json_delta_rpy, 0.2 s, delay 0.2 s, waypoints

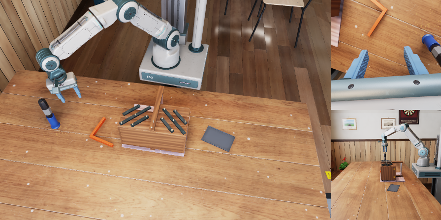R 527 -323 1024, -5 10 -99, 49 -86 -11, 62. Base. Camera 1179 246 1937, -59 -13 -80, -22 98 0

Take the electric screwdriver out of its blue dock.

{"arm": {"position": {"x": 2.6, "y": -101.9, "z": -10.0}, "rotation": {"roll": -4.5, "pitch": -1.8, "yaw": -20.6}}}
